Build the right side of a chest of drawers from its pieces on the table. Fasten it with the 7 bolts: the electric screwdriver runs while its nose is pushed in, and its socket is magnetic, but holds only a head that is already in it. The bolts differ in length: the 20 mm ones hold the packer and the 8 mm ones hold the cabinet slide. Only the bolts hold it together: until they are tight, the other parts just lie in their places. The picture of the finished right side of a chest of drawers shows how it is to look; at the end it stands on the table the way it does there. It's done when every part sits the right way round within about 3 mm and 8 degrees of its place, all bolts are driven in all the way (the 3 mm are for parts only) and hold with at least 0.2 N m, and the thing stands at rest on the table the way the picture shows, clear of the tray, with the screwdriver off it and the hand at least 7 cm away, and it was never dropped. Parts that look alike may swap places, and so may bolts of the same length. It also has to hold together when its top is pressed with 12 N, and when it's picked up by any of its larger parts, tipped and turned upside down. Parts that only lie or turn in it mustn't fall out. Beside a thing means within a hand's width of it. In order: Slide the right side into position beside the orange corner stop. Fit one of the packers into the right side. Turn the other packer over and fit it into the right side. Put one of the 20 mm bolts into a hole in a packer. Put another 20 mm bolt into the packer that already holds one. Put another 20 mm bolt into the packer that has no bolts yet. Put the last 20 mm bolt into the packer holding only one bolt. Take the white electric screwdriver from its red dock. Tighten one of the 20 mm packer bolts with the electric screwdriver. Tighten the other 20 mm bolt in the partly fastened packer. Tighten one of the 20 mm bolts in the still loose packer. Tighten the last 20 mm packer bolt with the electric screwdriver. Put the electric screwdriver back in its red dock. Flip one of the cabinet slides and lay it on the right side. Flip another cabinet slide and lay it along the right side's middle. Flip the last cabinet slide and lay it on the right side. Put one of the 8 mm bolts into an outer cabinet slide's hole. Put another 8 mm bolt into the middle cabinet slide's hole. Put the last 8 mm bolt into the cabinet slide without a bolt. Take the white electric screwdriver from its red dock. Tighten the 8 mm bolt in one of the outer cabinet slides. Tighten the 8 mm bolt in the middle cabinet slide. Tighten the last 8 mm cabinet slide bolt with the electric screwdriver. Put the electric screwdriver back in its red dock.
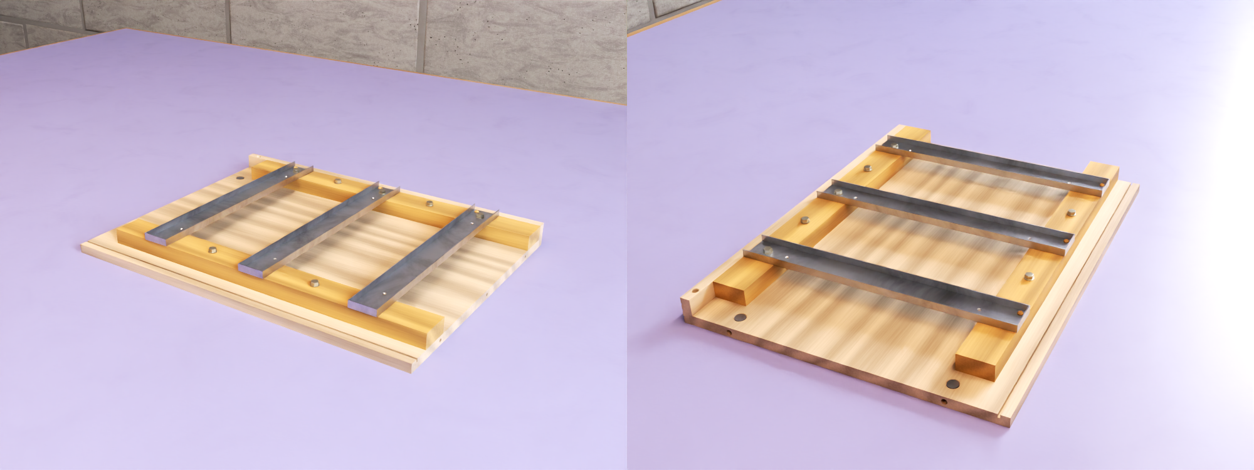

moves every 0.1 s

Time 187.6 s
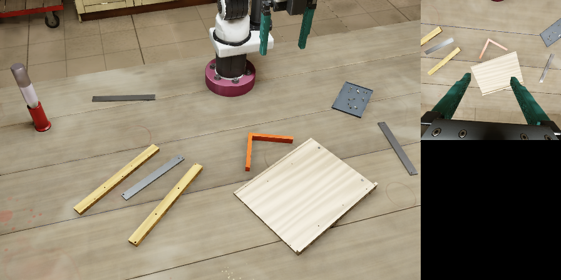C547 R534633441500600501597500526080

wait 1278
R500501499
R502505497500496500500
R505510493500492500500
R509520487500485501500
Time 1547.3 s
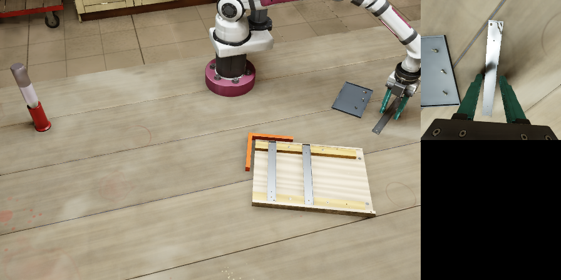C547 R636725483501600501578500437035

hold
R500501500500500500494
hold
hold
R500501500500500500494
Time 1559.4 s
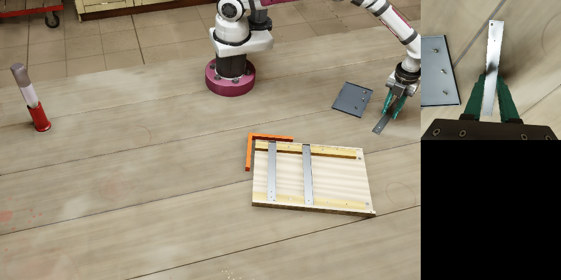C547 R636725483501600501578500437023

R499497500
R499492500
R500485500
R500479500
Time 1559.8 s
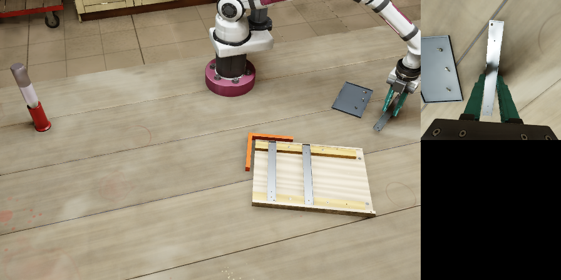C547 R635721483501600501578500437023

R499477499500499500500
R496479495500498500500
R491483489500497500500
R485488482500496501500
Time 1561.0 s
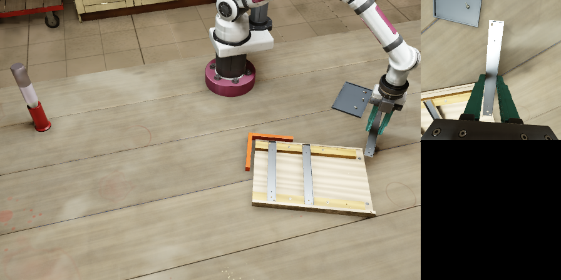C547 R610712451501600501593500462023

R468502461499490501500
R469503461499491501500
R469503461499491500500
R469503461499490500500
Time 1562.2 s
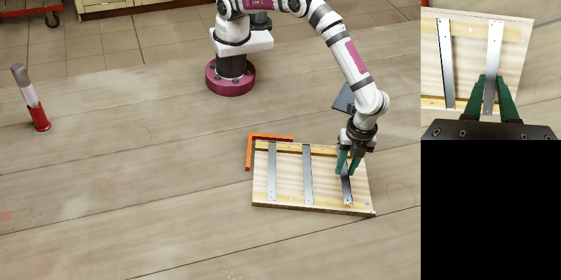C547 R584717419500600500599500489023

R500500500
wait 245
R501501500
R501505499
R501509498
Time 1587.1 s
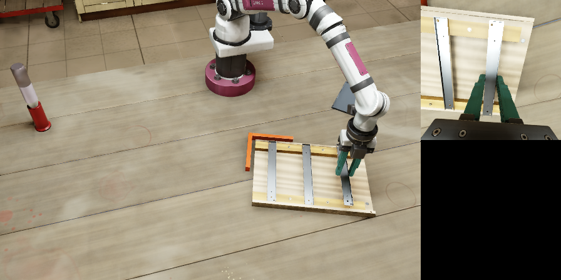C547 R584718419499600500599501489023

R501507498
R501503499
R500500500
hold
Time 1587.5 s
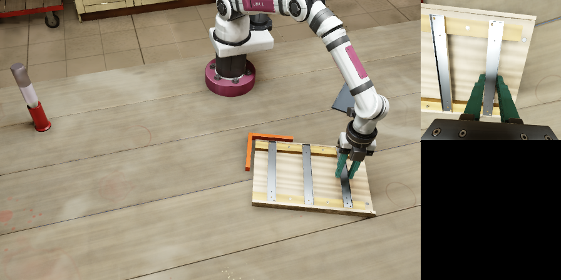C547 R584720419500600500599500489023

hold
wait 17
R500502500
R500503500
hold
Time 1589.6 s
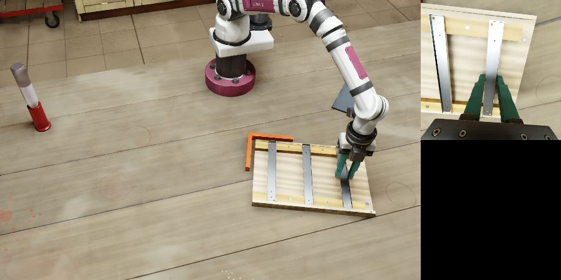C547 R584720419500600500599500488023

hold
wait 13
R500500500500500500514
R500500500500500500507
hold
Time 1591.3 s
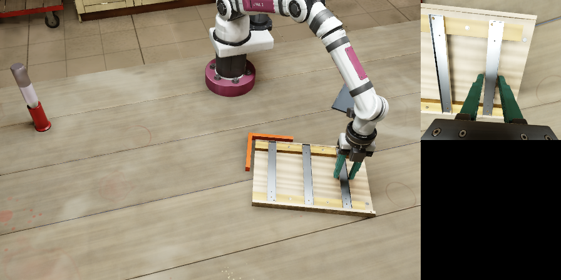C547 R584720419500600501599500488030

hold
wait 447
R500498500
R500496500
R500492500
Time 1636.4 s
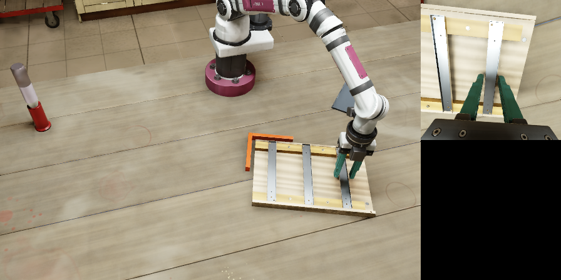C547 R584719419500600500599500488030

R500488500
R501487502
R503488505
R506490513499499500500
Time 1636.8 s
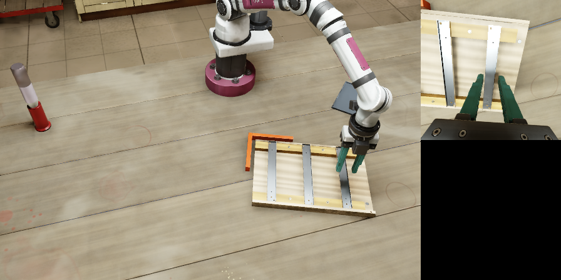C547 R585714420500600500599500488030

R510492522499499500481
R516494532499499500500
R521497541
R523498546499498500500
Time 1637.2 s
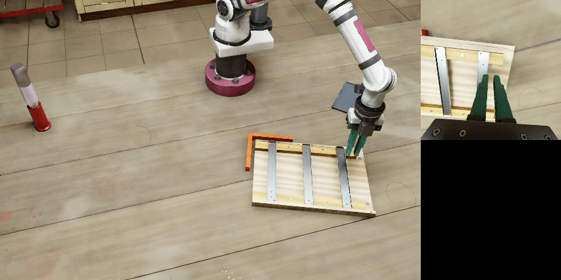C547 R592712434500600498599500490011

R523498549
R522498551499498500500
R521499552499498500500
R520501553499498500500
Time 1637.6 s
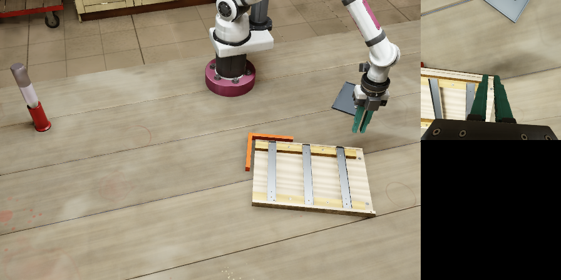C547 R601711455500600495600500493011

R521502553500498500500
R521502554500498500500
R520503554499498500500
R520504554499498500500
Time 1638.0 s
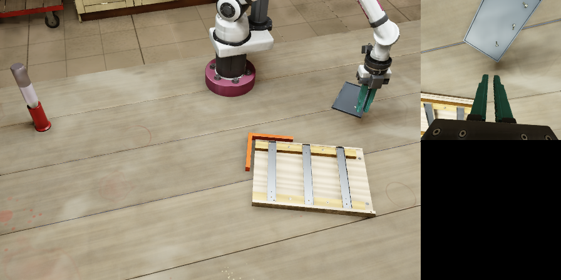C547 R609712478500600492600500496011

R521505553499498500500
R520507550500498500500
R519508545500498500500
R514511535
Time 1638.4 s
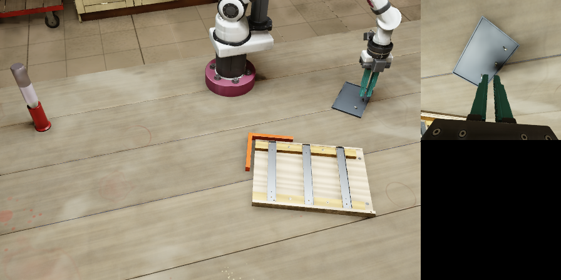C547 R617715497500600490600500499011

R510512524500499499500
R505512513
R503509505
R501505501
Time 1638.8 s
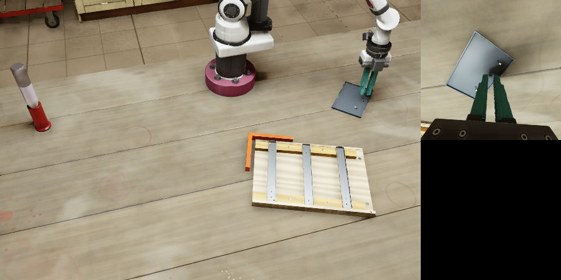C547 R619720502500599490600500499011

hold
hold
hold
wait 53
R500502500
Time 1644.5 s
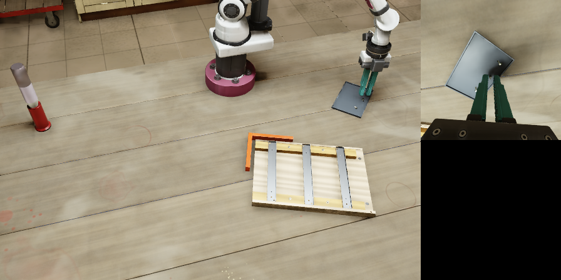C547 R619720502501600490600499499011

R500509500
R499515500
R499514500
R499508500
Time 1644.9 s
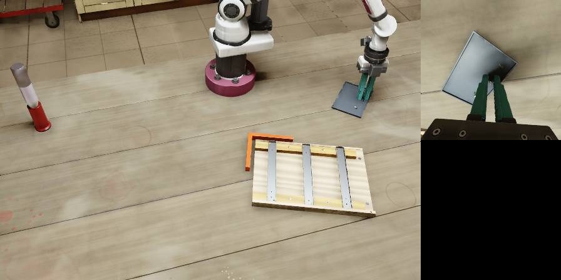C547 R619725502500600490600500499011

hold
hold
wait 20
R500502500500500500497
hold
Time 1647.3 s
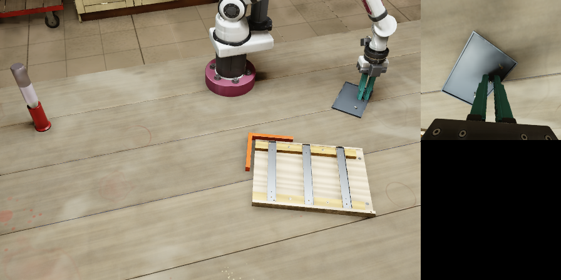C547 R619724502500600490600500499011

hold
R500502500500500500497
hold
hold
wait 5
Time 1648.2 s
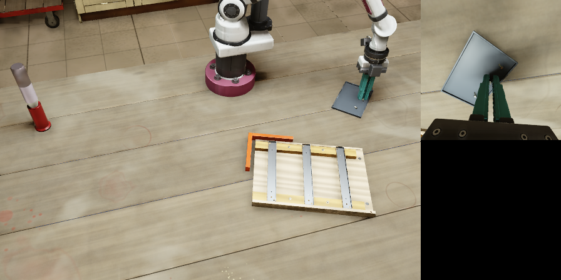C547 R619724502500600491600500499006

hold
hold
hold
hold
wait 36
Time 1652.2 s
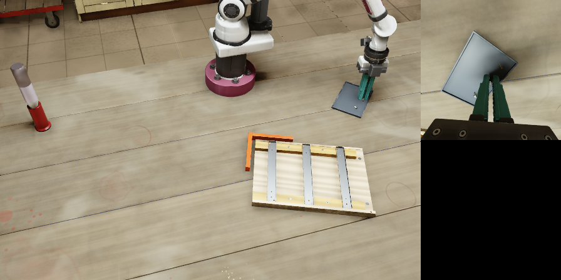C547 R619724502500600491600500499006

hold
hold
hold
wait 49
R500501500
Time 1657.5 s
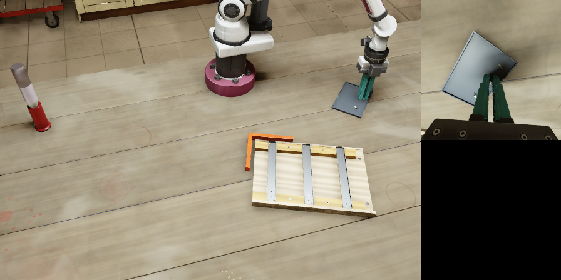C547 R619724502500600491600500499006

R501498500
R500493500
R500486500
R499481499
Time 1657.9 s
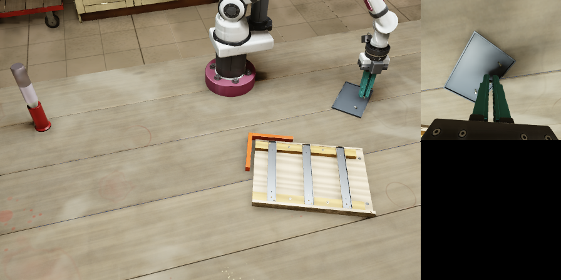C547 R619721502501600490600499499006

R498478498501501500500
R496480494503504500500
R494484488506508500500
R490491479509513499500
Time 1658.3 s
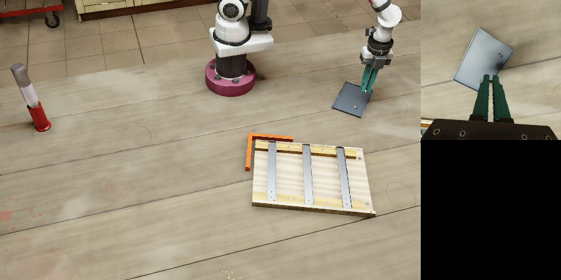C547 R617713498501600496600499491006

R485496471513519498500
R482498464516523496500
R481498458517525495500
R482499455517526493500
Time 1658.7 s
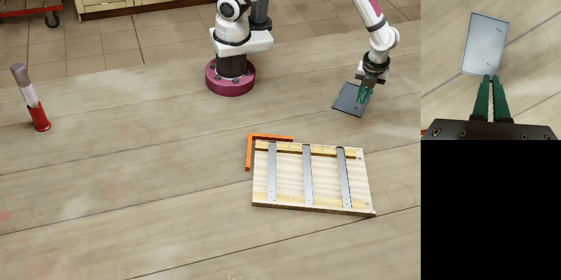C547 R610712482509598518591499459006

R483500453517527491500
R484500452515527490500
R485499451514526489500
R486499450512525488500
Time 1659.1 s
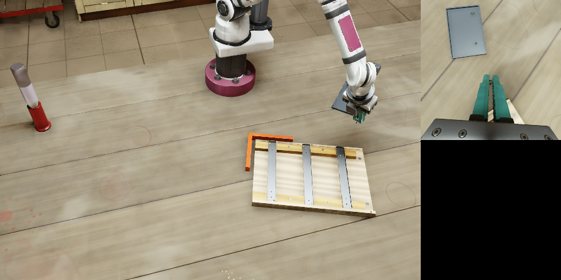C547 R604712465530590531572500431006

R486499450510524487500
R486499449509524486500
R485499447508523486500
R485499446506522486500
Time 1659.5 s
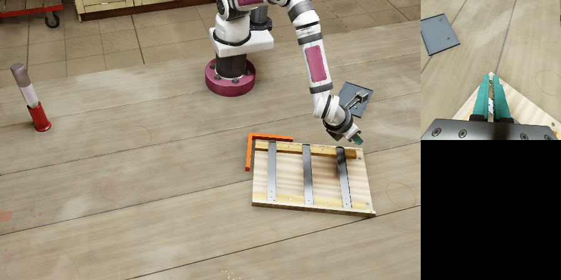C547 R597711440560575528542500409006

R485500446505521486500
R485502446503521486500
R485503445502520487500
R484503446502519487500
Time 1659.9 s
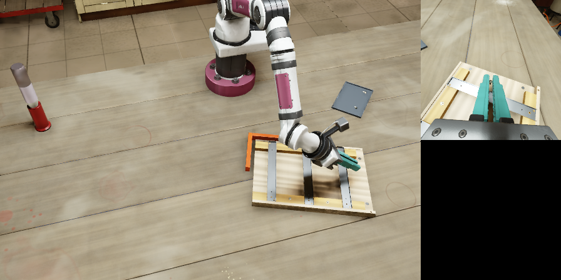C547 R590711417579560512514500401006

R482503447501518487500
R483504452500517489500
R486505460499514491500
R491505472499510494500
